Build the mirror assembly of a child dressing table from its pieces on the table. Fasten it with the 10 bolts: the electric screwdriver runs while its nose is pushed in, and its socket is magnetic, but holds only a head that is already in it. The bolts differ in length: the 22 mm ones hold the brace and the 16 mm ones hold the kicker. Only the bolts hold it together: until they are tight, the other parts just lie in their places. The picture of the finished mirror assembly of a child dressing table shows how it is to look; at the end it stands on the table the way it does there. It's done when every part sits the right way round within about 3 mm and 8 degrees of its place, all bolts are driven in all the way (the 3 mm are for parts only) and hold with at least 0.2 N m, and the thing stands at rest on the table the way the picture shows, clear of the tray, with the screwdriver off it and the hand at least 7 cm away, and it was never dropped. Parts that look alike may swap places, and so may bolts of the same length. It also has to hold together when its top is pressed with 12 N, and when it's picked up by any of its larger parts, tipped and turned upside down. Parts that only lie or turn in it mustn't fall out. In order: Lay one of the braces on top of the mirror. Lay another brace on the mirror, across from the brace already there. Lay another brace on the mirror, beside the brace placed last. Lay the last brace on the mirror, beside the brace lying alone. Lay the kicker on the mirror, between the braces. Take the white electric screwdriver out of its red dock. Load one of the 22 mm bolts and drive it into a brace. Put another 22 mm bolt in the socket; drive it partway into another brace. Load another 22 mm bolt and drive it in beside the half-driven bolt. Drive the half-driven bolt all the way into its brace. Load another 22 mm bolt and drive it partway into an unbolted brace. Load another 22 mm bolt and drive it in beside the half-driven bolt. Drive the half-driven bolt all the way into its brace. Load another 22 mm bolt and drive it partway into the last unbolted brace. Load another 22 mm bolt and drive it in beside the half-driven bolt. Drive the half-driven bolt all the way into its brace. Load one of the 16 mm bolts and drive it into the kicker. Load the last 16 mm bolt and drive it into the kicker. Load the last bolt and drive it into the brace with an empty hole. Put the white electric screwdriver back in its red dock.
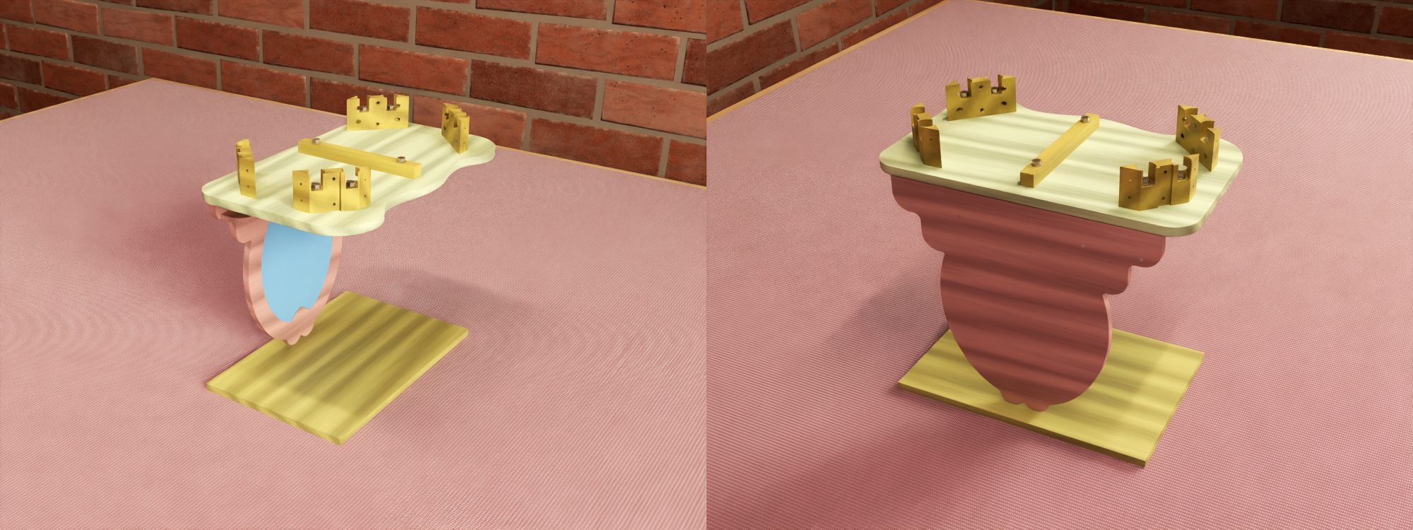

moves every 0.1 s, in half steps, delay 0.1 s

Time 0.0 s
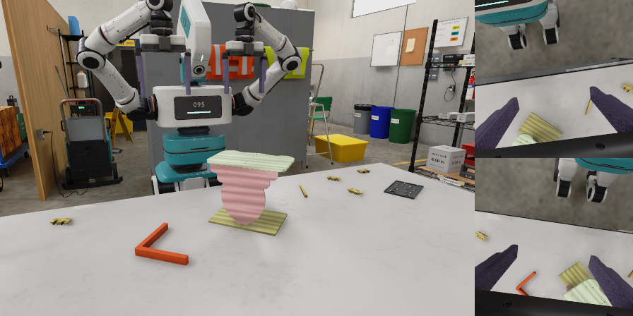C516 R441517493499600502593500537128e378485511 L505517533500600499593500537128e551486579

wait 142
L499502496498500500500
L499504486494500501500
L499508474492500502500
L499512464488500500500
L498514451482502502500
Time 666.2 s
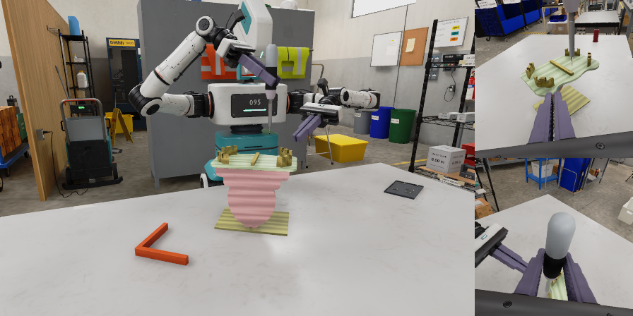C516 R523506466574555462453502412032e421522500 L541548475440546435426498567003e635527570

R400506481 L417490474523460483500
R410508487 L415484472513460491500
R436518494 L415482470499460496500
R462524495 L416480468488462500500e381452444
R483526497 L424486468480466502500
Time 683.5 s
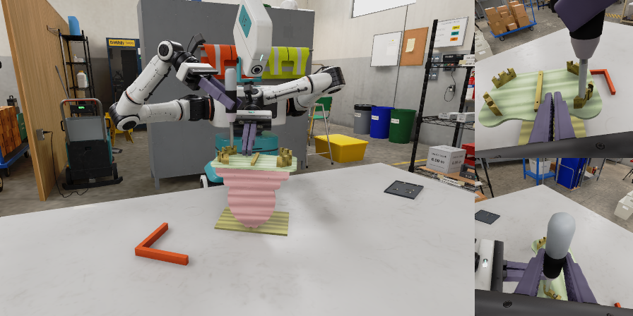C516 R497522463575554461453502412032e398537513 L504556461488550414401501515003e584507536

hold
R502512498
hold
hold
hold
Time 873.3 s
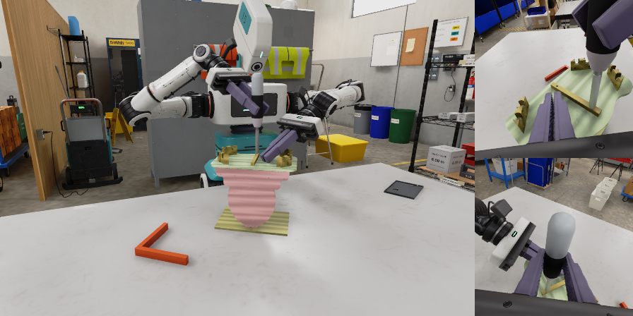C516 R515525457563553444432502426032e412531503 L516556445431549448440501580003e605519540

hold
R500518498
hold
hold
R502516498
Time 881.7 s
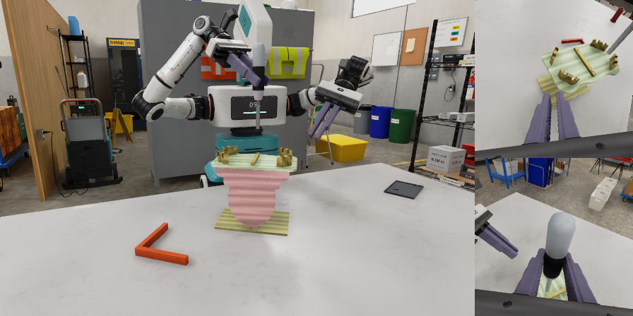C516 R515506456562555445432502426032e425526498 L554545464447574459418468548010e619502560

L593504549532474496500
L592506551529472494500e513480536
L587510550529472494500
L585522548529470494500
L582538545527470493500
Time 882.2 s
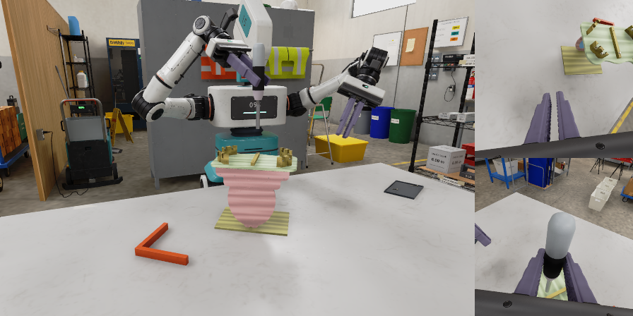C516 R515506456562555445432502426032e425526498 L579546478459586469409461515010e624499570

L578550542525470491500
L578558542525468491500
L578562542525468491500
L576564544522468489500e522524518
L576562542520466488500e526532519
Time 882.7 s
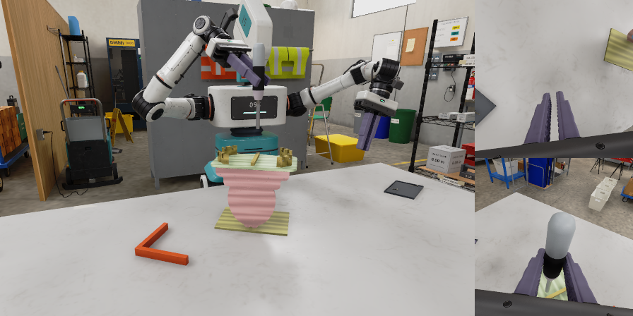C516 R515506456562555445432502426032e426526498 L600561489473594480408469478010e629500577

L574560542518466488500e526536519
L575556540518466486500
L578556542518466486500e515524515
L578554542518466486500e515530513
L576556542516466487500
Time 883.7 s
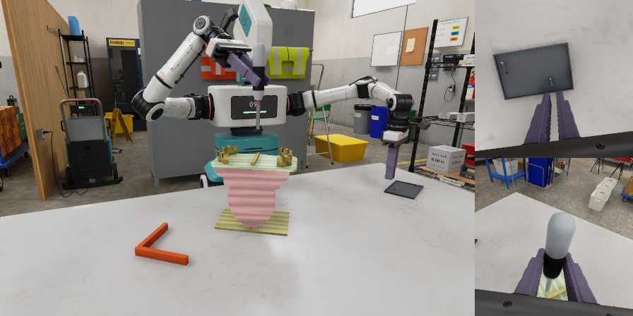C516 R515506456562555445432502426032e425526498 L635593508499600500432499426010e638516583

L502516502
hold
hold
hold
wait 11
L502504498
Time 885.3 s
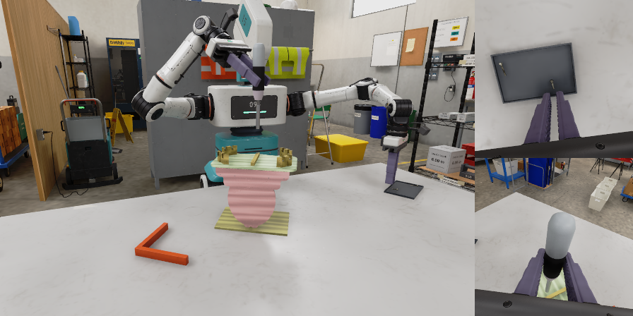C516 R515506456562555445432502426032e425526498 L636596508499600501432500426010e638517582

L505510495
L508514490
L510518490
L509516492
L505514497
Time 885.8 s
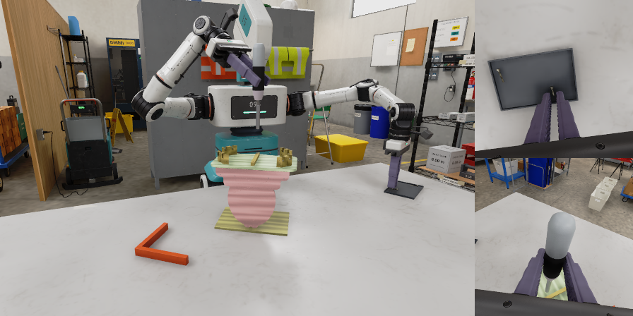C516 R515506456562555445432502426032e425526498 L637600506499600501432500426010e637519580

L502510498
L500506500
L500504500
L500502502
hold
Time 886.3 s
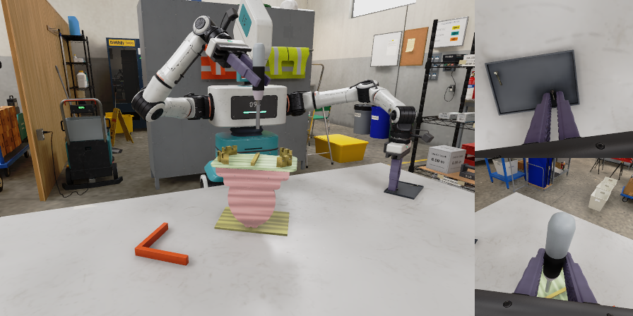C516 R515506456562555445432502426032e425526498 L638602506499600501432500426010e637520579

L500500500500500500489
hold
hold
hold
hold
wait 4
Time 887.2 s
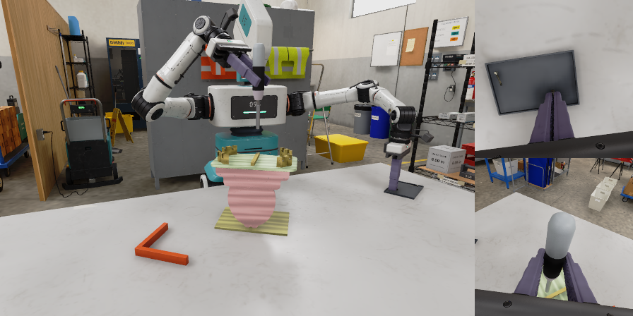C516 R515506456562555445432502426032e425526498 L638602506499600501432500426002e637520579

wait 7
L500498502
L500494502
L498482500498500500500
L491468498496502501500
L480460490488510500500
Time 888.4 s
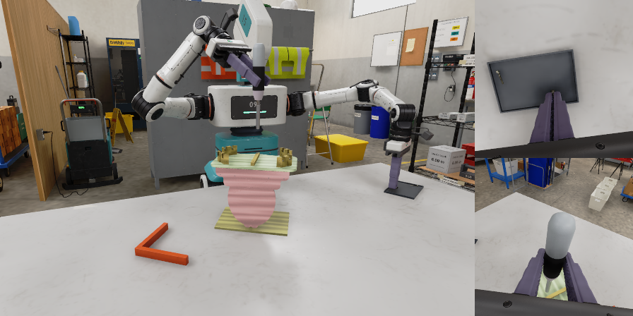C516 R515506456562555445432502426032e425526498 L638599506499600500432499426002e637519580

L464458483480518502500
L444458474468528502500
L431460471460534502500
L424458466456538503500
R502496502 L421456463456540505500
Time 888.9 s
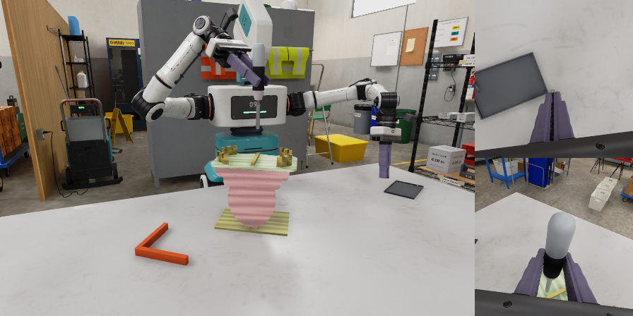C516 R515506456562555445432503426032e425526498 L624587500496596473417481447002e640519591

R513492505 L419460463456540505500e508514539
R529486513 L418462465454538503500
R549482521500496500500 L416458470454538503500
R562482524498492500500 L415456472456540505500
R568490525498490500500 L415454472456540505500
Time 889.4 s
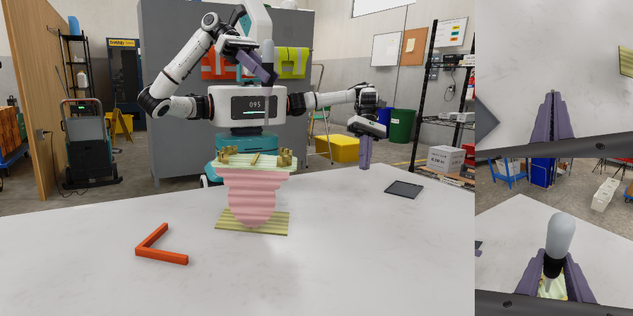C516 R523503459563555446434502425032e431523497 L601576491477577440406467493002e642523601

R567494529500486498500 L413454473454540503500
R565496530500484498500 L413454474454540503500
R563498530500484498500 L414456476454540503500
R563498530500484500500 L414456476454540503500
R563498530498484500500 L414456476454540503500
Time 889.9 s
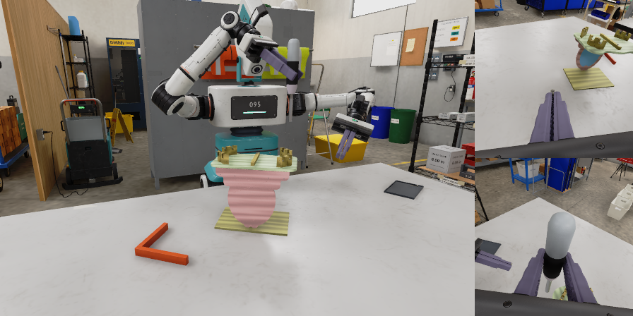C516 R541503467570555455444502417032e443520495 L577564484450547427414473542002e643528601

R554498526498486498500 L414454478456538503500
R541500520500490498500 L416454480456538503500
R525500511500494498500 L423458481458534502500
R511500506500496500500 L433464483464528503500
L450470485476520503500
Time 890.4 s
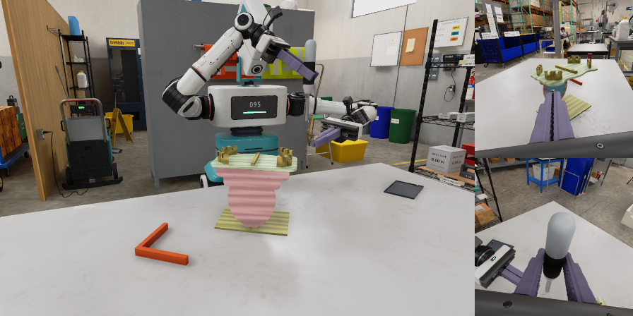C516 R553503473574555461453502412032e451519495 L556552478425517436435495576002e641542588

L467478488488510500500
L482488493
L493494497
R500498500
hold
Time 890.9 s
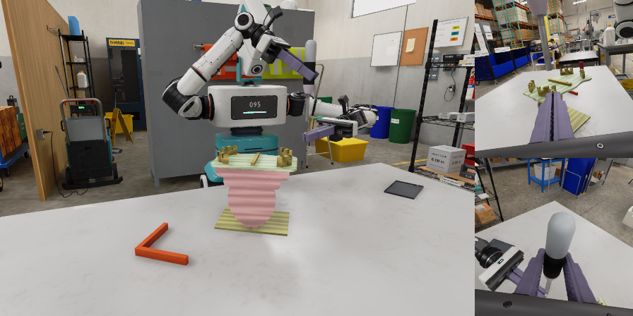C516 R553503473575555462454502411032e451519495 L550548476421512440440501580002e639547581

L500500500
hold
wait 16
R500512502
R498528502
R498536500
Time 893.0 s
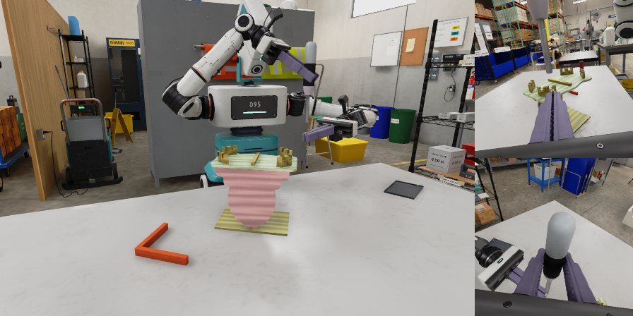C516 R553505473574555462453502412032e451520494 L550548476421512440440501580002e639547581

R500534500
R500524500
R500512500
R500506502
R500506500
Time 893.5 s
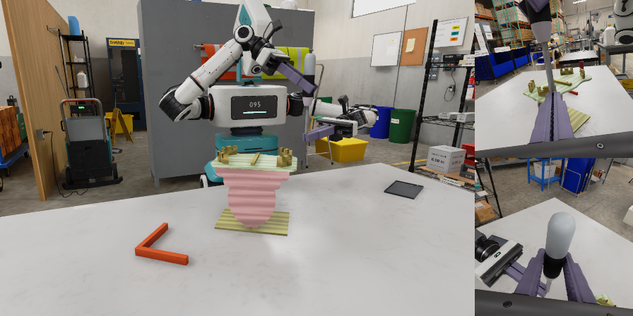C516 R553512473575555462453502412032e449525494 L549548476421512440440501580002e639547581

hold
hold
R500502502
R501502504
R499502504
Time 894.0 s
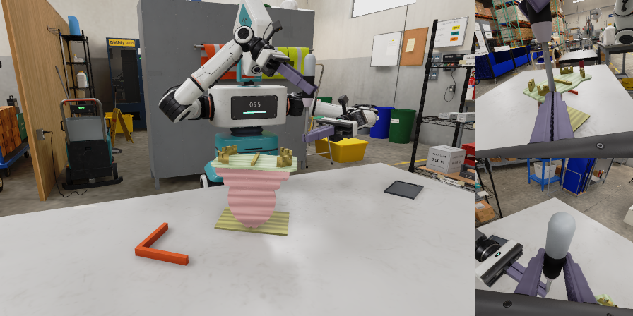C516 R553512473575555462453502412032e448526493 L549549476421513440440501580002e639547581

hold
R498502500 L500494500498500502500
R498502498
R500502500
hold
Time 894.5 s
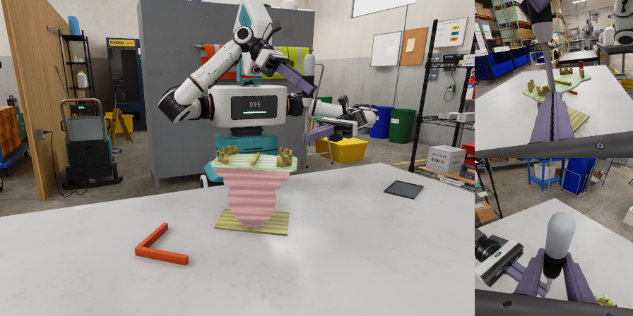C516 R553512473575554462454502411032e448526494 L549548476420512441440501580002e639547581

R500508502
R500514500
R502516500
R502516500
L500494500
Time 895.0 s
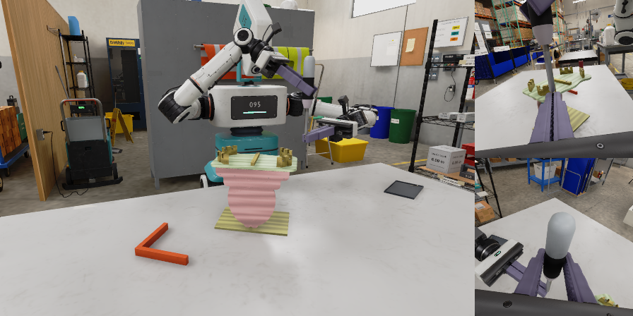C516 R553513473575554462453502412032e448527493 L550549476421513441440501580002e639547581

hold
R500508500
hold
R500502500
R502496500
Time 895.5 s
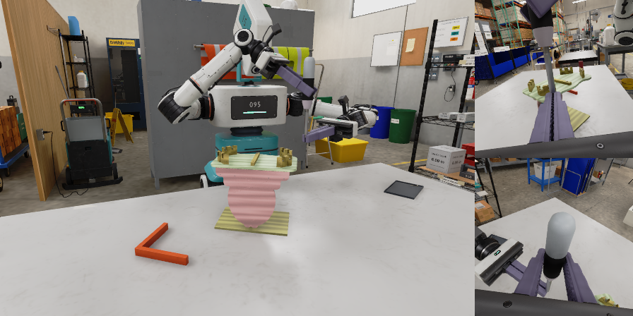C516 R553514473575554462454502411032e448527493 L550549476421512441440501580002e639547581

R502496500
hold
hold
R500502502
hold
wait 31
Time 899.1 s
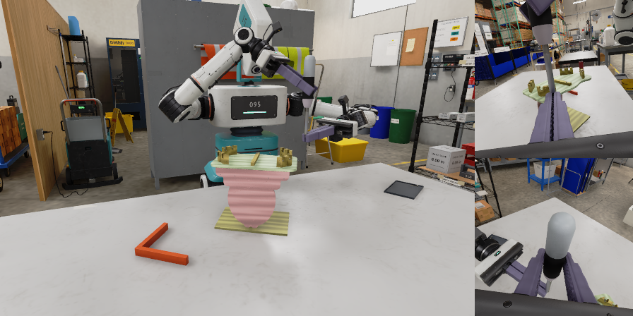C516 R553513473575555462453502412032e448526493 L550548476420512441440501580002e639547581

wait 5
L500496500500500500515
L500498500500500500509
hold
hold
hold
R500494500
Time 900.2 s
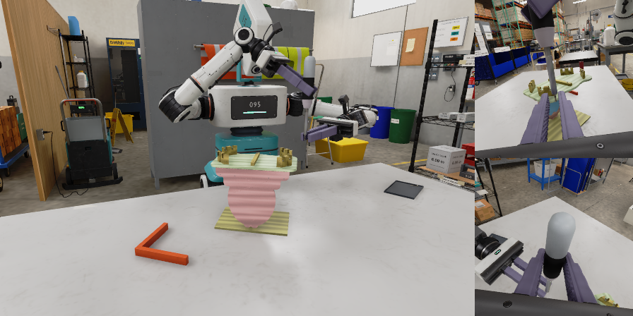C516 R553514473574555462453502412032e448526493 L550548476421512440440502580017e639547581

hold
R498494498 L502502502
R495494497 L507502505500500500496
R491492496 L512500508e504494511
R486492493 L514500509
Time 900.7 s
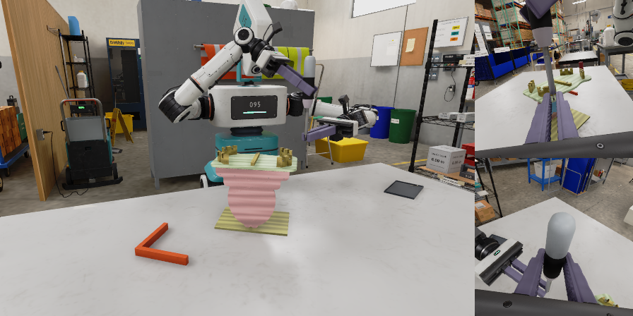C516 R553513473575555462454503411032e448526493 L550548476420512441440502580009e639547581

R474492481 L512500508502500498500
R463488469 L505500503503500495500
R503500504 L498500500500500500500
hold
hold
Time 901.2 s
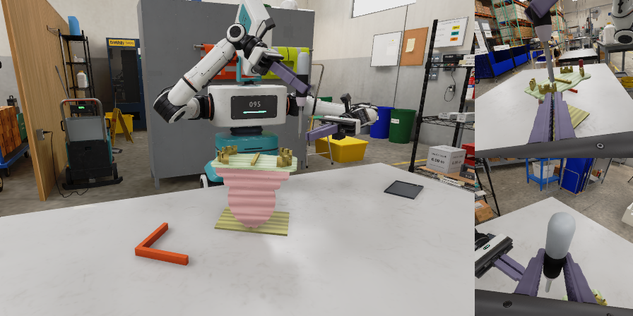C516 R548512469575555462454503411032e445526494 L552548477421513441440502580004e640545583

hold
hold
hold
L500500500
hold
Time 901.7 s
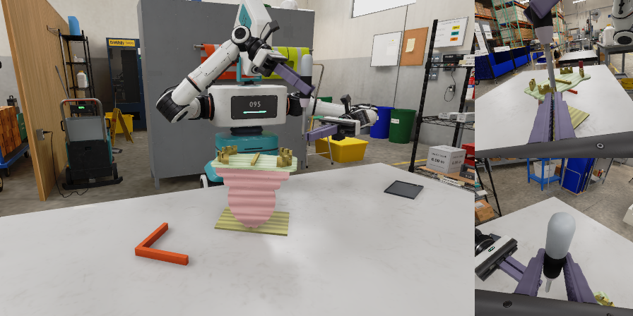C516 R550512471574555462453502412032e446526494 L552548478421512441440501580004e640546583

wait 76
R498498500 L500500498
R495496497 L497500495
R486494491 L487498486503500495500
R469492476 L469494469510500488500
R449490461 L452490453515500481500
